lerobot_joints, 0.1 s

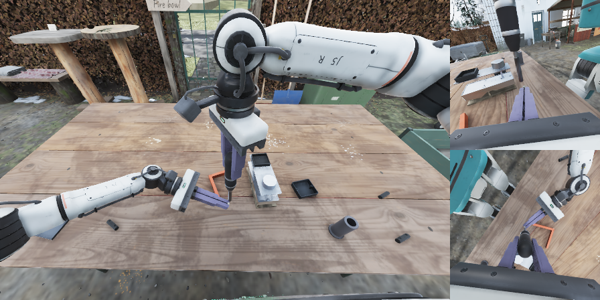R joints 102 20 -84 105 -77 96 -28, 380 -33 276, 0 0 -100, 91 42 0, 33. L joints 51 39 -83 85 -41 52 -100, 380 -16 73, -24 -90 -35, -96 26 -1, 2. Torso joints 370. Base. Head -3 46. Camera 151 -4 579, 69 -4 -72, -5 -100 0
{"right_j1.pos": 101.6, "right_j2.pos": 20.0, "right_j3.pos": -84.1, "right_j4.pos": 105.3, "right_j5.pos": -76.9, "right_j6.pos": 96.4, "right_j7.pos": -28.2, "right_grip.pos": 26, "left_j1.pos": 50.6, "left_j2.pos": 38.7, "left_j3.pos": -82.6, "left_j4.pos": 85.1, "left_j5.pos": -40.9, "left_j6.pos": 51.7, "left_j7.pos": -100.0, "left_grip.pos": 1, "t1.pos": 369.5, "forward.pos": 0.0, "left.pos": 0.0, "turn_left.pos": 0.0, "pan.pos": -2.9, "tilt.pos": 46.1}

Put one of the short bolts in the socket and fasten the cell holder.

{"right_j1.pos": 101.8, "right_j2.pos": 20.1, "right_j3.pos": -84.0, "right_j4.pos": 105.3, "right_j5.pos": -76.7, "right_j6.pos": 96.5, "right_j7.pos": -28.1, "right_grip.pos": 18, "left_j1.pos": 50.6, "left_j2.pos": 38.4, "left_j3.pos": -82.7, "left_j4.pos": 85.3, "left_j5.pos": -41.1, "left_j6.pos": 51.3, "left_j7.pos": -99.7, "left_grip.pos": 2, "t1.pos": 369.6, "forward.pos": 0.0, "left.pos": 0.0, "turn_left.pos": 0.0, "pan.pos": -2.8, "tilt.pos": 46.1}
